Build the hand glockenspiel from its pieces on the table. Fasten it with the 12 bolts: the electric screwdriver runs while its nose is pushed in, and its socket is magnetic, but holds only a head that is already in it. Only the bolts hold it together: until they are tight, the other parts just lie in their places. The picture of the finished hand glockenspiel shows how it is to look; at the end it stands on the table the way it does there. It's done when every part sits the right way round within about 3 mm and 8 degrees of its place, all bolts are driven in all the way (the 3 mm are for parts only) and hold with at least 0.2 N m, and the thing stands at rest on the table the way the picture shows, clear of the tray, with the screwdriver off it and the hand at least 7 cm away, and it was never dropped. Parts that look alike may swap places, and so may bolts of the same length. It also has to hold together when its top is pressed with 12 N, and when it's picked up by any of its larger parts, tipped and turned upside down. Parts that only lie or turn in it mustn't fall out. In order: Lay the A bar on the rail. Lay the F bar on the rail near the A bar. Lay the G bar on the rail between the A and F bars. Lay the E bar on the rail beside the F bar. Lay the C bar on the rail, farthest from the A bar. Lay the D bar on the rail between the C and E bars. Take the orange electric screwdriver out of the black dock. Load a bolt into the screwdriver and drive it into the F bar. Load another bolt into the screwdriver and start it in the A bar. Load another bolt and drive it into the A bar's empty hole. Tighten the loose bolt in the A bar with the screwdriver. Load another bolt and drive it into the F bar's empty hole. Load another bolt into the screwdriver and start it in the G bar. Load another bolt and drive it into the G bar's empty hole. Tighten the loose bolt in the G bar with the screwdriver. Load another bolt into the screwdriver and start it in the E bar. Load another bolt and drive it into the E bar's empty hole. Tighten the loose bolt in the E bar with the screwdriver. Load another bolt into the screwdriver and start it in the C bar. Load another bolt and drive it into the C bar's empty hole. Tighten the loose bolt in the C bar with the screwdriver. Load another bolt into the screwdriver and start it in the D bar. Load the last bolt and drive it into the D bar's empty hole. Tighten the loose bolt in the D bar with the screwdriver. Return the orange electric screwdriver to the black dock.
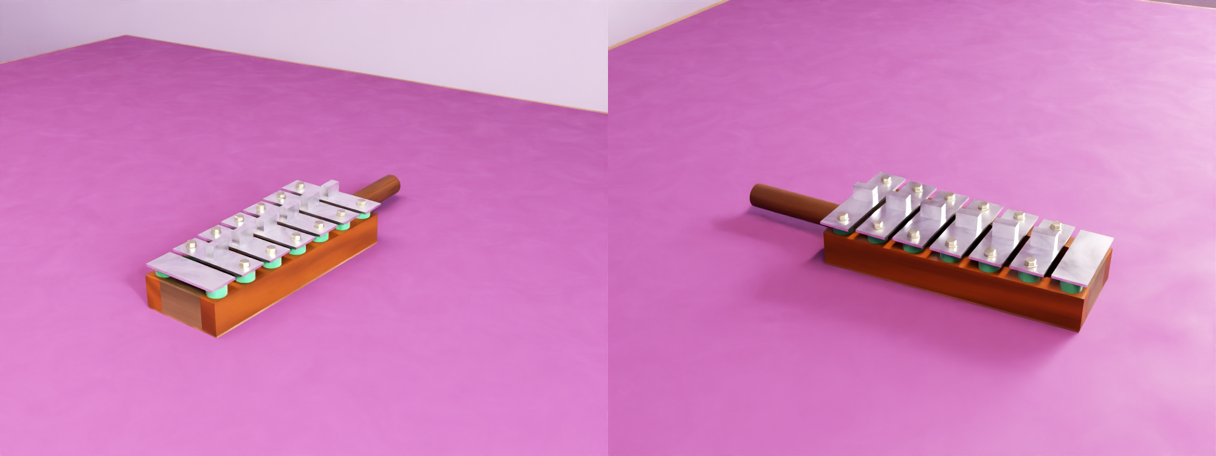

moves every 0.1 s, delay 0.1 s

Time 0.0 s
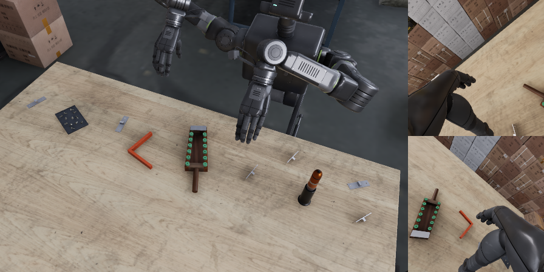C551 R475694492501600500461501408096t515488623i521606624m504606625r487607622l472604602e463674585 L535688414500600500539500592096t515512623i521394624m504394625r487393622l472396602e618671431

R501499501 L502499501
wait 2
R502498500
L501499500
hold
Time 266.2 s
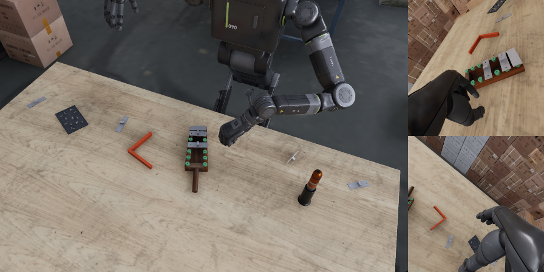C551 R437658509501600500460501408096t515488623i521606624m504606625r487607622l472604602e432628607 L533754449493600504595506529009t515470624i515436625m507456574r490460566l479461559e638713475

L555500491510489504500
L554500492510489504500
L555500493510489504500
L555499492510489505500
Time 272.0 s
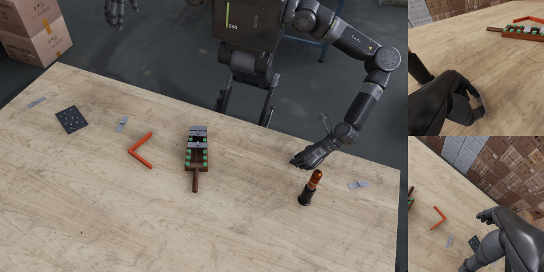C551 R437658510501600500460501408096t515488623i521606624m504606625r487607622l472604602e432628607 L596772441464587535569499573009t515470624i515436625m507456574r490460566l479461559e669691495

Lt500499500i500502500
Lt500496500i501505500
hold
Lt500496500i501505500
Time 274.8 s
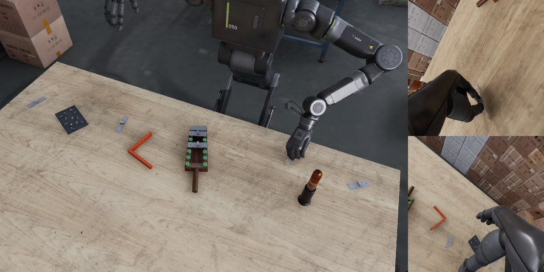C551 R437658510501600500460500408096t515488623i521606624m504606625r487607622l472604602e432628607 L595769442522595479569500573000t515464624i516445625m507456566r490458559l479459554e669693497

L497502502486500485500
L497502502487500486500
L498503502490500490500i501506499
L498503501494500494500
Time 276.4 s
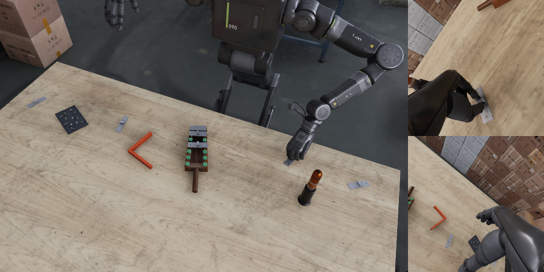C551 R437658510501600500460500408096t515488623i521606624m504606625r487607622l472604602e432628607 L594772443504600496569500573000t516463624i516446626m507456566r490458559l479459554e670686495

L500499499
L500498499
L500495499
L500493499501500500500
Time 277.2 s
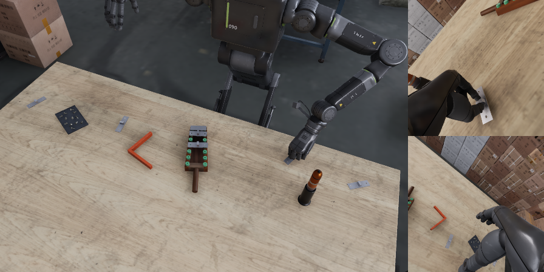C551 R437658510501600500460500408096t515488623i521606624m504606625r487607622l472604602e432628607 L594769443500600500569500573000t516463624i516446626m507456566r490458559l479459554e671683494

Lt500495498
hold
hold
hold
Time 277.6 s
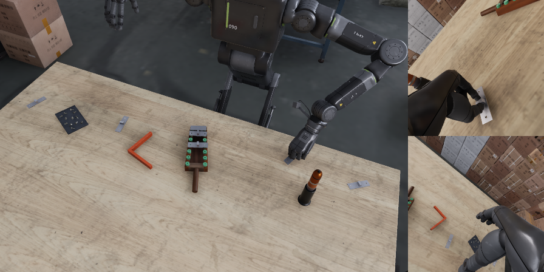C551 R437658510501600500460500408096t515488623i521606624m504606625r487607622l472604602e432628607 L594769443500600500569500573000t516463624i516446626m507456566r490458559l479459554e671683494

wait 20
Lt500495499
hold
hold
hold
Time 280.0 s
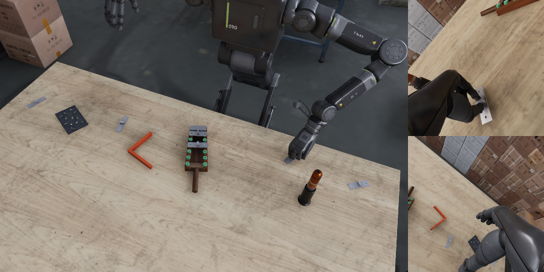C551 R437658510501600500460500408096t515488623i521606624m504606625r487607622l472604602e432628607 L594769443500600500569500573000t515463624i516446626m507456566r490458559l479459554e671683494

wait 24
L499499499
L497495499500501500500
L494489500499502500500
L489480501499504500500
L482472502499507500500
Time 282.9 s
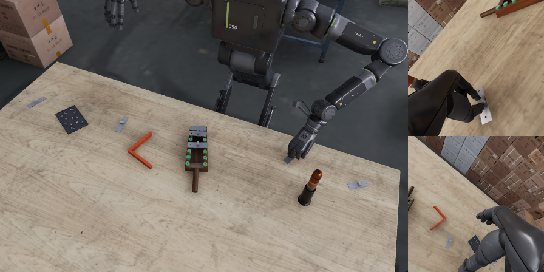C551 R437658510501600500460500408096t515488623i521606624m504606625r487607622l472604602e432628607 L593767444500600499570501571000t515463624i516446626m507456566r490458559l479459554e671681494

L472470504498509500500
L463473506498511500500
L453480508498512500500
L448489508498512500500
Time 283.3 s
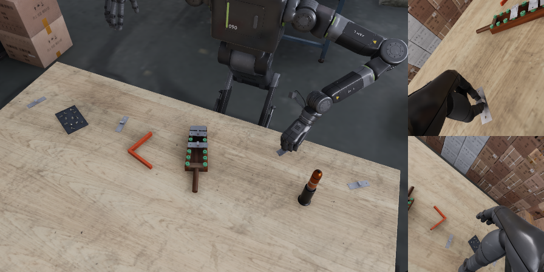C551 R437658510501600500460500408096t515488623i521606624m504606625r487607622l472604602e432628607 L581755445500600496579502561000t515463624i516446626m507456566r490458559l479459554e668687491

L444496509498512500500
L443498510498512500500
L441499512498512500500t501494498
L440499512498512500500
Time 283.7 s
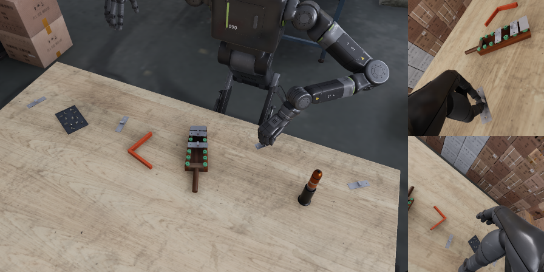C551 R437658509501600500460500408096t515488623i521606624m504606625r487607622l472604602e432628607 L555754450499600493589504545000t515463624i516446626m507456566r490458559l479459554e653708484

L439500511497512500500e448531479
L440500510497512500500t501495499
L442500510498512500500
L443500511498512500500
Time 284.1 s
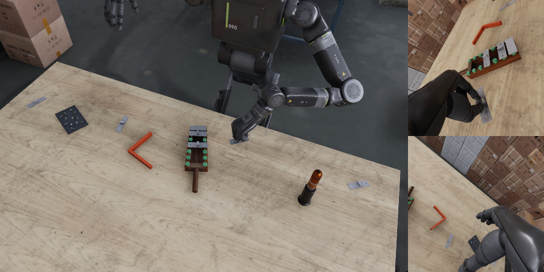C551 R437658510501600500460500408096t515488623i521606624m504606625r487607622l472604602e432628607 L533754454499600490595504531000t516463624i516446626m507456566r490458559l479459554e631719476

L445500512498512501500
L448500512498512501500
L451504510498511501500
L455508508498510500500
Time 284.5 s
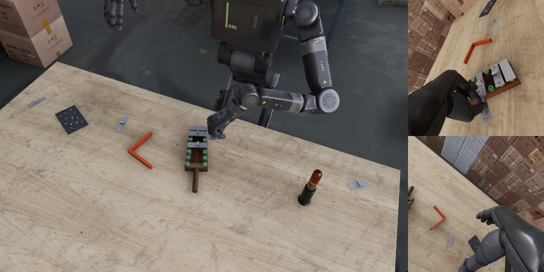C551 R436658509501600500460501408096t515488623i521606624m504606625r487607622l472604602e432628607 L511754459497599488599505514000t516463624i516446626m507456566r490458559l479459554e610723472

L466513506498508500500
L478515504499505501500
L491513502499502501500
L498508501
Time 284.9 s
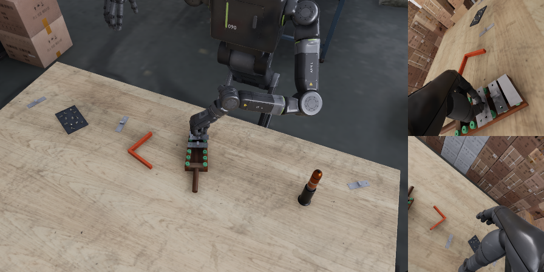C551 R436658509501600500460501408096t515488623i521606624m504606625r487607622l472604602e432628607 L498760461496599487600505504000t516463624i516446626m507456566r490458559l479459554e601724473

L501504500
hold
hold
L501499499
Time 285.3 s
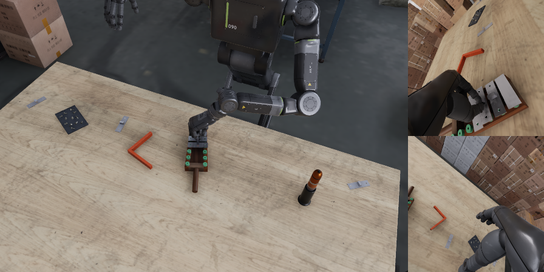C551 R437658509501600500460501408096t515488623i521606624m504606625r487607622l472604602e432628607 L497761462495599486600505504000t516463624i516446626m507456566r490458559l479459554e601725473

hold
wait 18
Lt500494498
hold
hold
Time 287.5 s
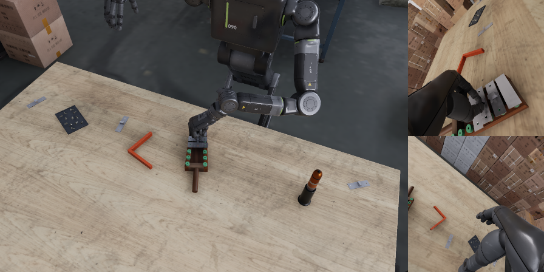C551 R436658509501600500460501408096t515488623i521606624m504606625r487607622l472604602e432628607 L498761461495599486600506504000t516463624i516446626m507456566r490458559l479459554e601725473

hold
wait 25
Lt501495498
hold
hold
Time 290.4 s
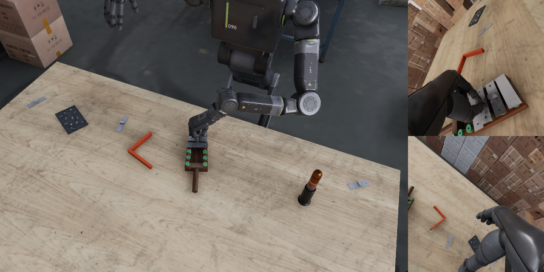C551 R436658509501600500460501408096t515488623i521606624m504606625r487607622l472604602e432628607 L498761461495599486600506504000t516463624i516446626m507456566r490458559l479459554e601725473

hold
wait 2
Lt501495499
hold
hold
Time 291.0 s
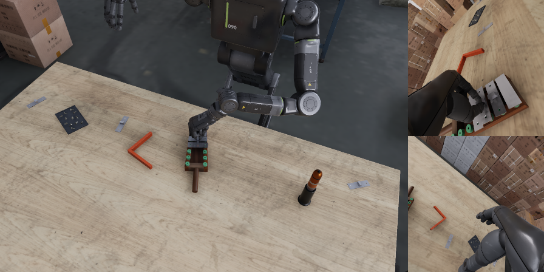C551 R436658509501600500460501408096t515488623i521606624m504606625r487607622l472604602e432628607 L498761461495599486600506504000t516463624i516446626m507456566r490458559l479459554e601725473

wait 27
Lt500495498
hold
hold
L500499500501500499500
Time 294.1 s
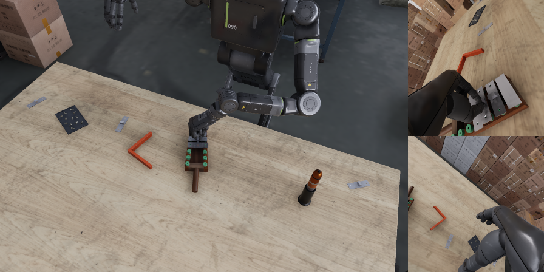C551 R436658509501600500460501408096t515488623i521606624m504606625r487607622l472604602e432628607 L498761461495599486600506504000t515463624i516446626m507456566r490458559l479459554e601725473

L500500500501500498500
L499501500501499498500
hold
L500501500
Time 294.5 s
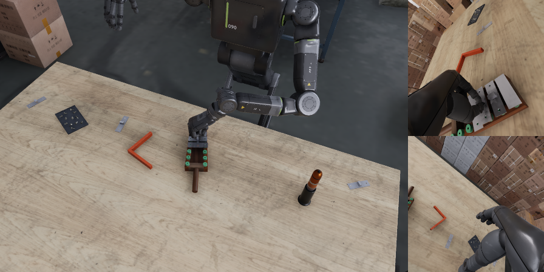C551 R436658509501600500460501408096t515488623i521606624m504606625r487607622l472604602e432628607 L497762462497599487600503505000t515463624i516446626m507456566r490458559l479459554e600725473

L501500500
hold
hold
hold
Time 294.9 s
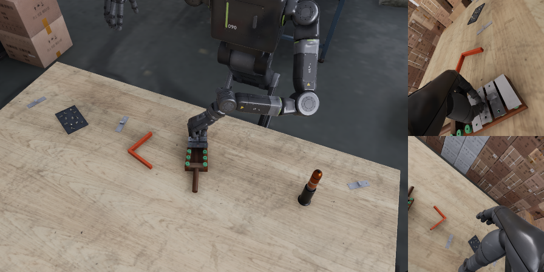C551 R436658509501600500460501408096t515488623i521606624m504606625r487607622l472604602e432628607 L497762462498599487600503505000t515463624i516446626m507456566r490458559l479459554e600725473

hold
hold
Lt501495499
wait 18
Lt500495499
hold
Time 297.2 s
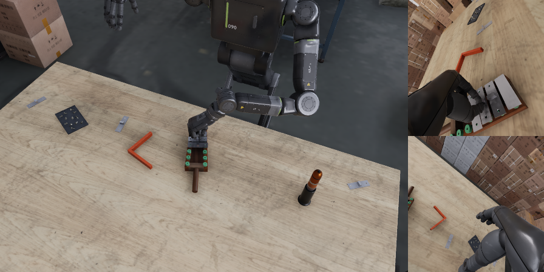C551 R436658509501600500460501408096t515488623i521606624m504606625r487607622l472604602e432628607 L497762462498599487600503505000t516463624i516446626m507456566r490458559l479459554e600725473

hold
hold
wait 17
Lt501495498
hold
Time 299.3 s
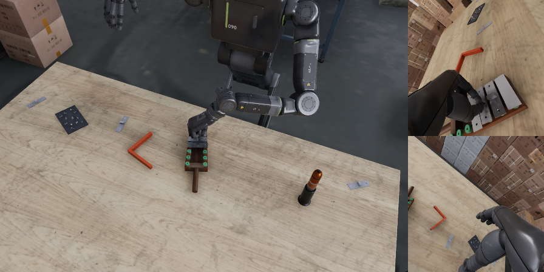C551 R436658509501600500460501408096t515488623i521606624m504606625r487607622l472604602e432628607 L497762462498599487600503505000t515463624i516446626m507456566r490458559l479459554e600725473

hold
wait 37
Lt500497499i500504499
Lt500499500i500501500
Lt500501500i500499500
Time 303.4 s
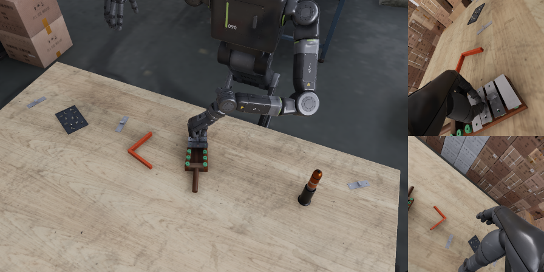C551 R436658509501600500460501408096t515488623i521606624m504606625r487607622l472604602e432628607 L497762462498599487600503505000t516464624i516446626m507456566r490458559l479459554e600725473

Lt500501500i500499500
Lt500502500i500498500
Lt500503500i500497500
Lt500505500i499493499m500500502r500500502l500500501
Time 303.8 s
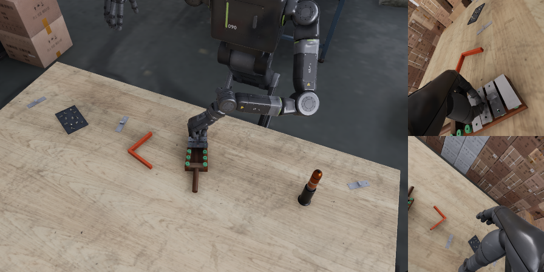C551 R436658509501600500460501408096t515488623i521606624m504606625r487607622l472604602e432628607 L497762462498599487600503505001t515466624i516444626m507456566r490458559l478459554e600725473

Lm500501505r500501504l500501503
Lt500501500m500500505r500501505l500501504
Lm500500505r500501504l500501504
L501499500m500500502r500501503
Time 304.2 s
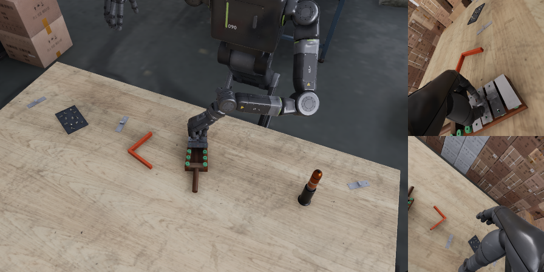C551 R436658509501600500460501408096t515488623i521606624m504606625r487607622l472604602e432628607 L497762462498599487600503505007t515469624i515438625m507456571r490459563l479460557e600725473

L501496500m500500502
L503492499t500502500i500499500l500500501
L509488497
L517486495501500500500m499500501
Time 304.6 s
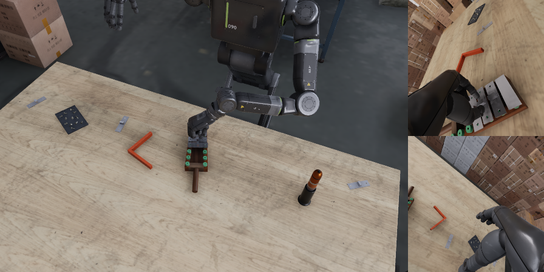C551 R436658509501600500460501408096t515488623i521606624m504606625r487607622l472604602e432628607 L498760462498599487600503505008t515469624i515437625m507456573r490460565l479461559e601724472

L530488492
L541491488501499500500
L549495486502498499500
L552497484
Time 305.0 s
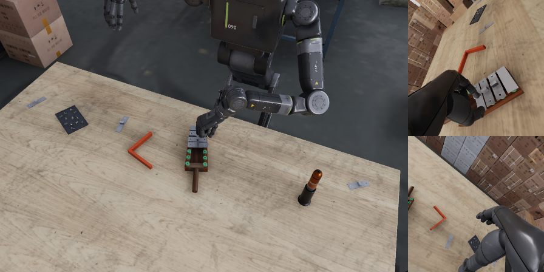C551 R436658509501600500460501408096t515488623i521606624m504606625r487607622l472604602e432628607 L511756458498599488600503506009t515471624i515437625m506456574r490460565l478461560e615721471

L554498483501499500500
L555498482501499500500
L555497482502498500500
L556497483
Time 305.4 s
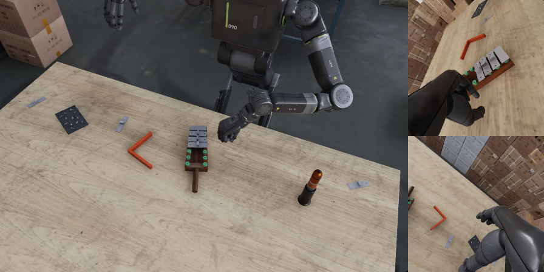C551 R437658509501600500460501408096t515488623i521606624m504606625r487607622l472604602e432628607 L533755451498599490600503508009t515471624i515437625m506456574r490460565l478461560e636713474

L555498484502499500500
L556499483502498499500
L557500483
L557499483501498500500
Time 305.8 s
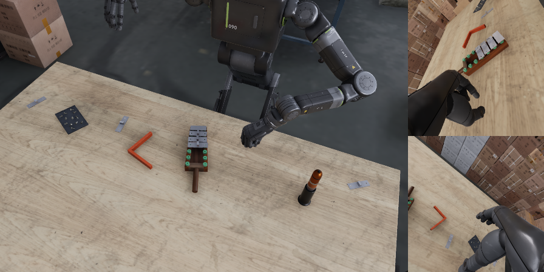C551 R437658509501600500460501408096t515488623i521606624m504606625r487607622l472604602e432628607 L558754444499600492599502511009t515471624i515437625m506456574r490460565l478461560e653701480

L556499483501499500500
L554498483502499499500
L552498483502498499500
L552498482
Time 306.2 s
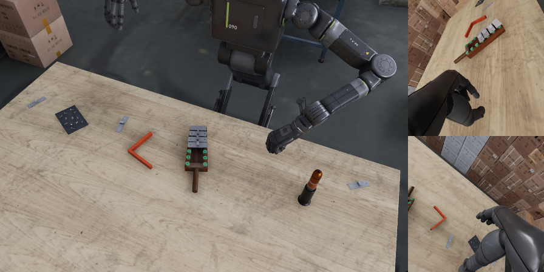C551 R437658510501600500460500408096t515488623i521606624m504606625r487607622l472604602e432628607 L578754438499600494599502512009t515471624i515437625m506456574r490460565l478461560e664688486

L553499483501499500500
L555500484501499500500
L555500484502498500500
L554500483
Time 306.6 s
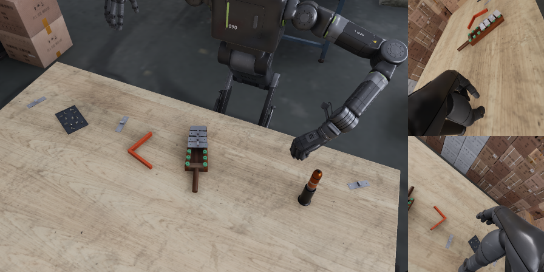C551 R437658509501600500460501408096t515488623i521606624m504606625r487607622l472604602e432628607 L600754431499600495599502515009t515471624i515437625m506456574r490460565l478461560e670678491

L554499483502499499500
L554500484502499499500
L555501484501498499500
L554503483501498500500
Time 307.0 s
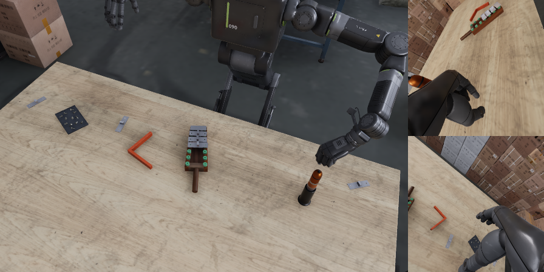C551 R437658509501600500460500408096t515488623i521606624m504606625r487607622l472604602e432628607 L623754424499600497599501517009t515471624i515437625m506456574r490460565l478461560e671675492

L551506483
L548511483502499499500
L543517485e488524488
L537522488501498499500
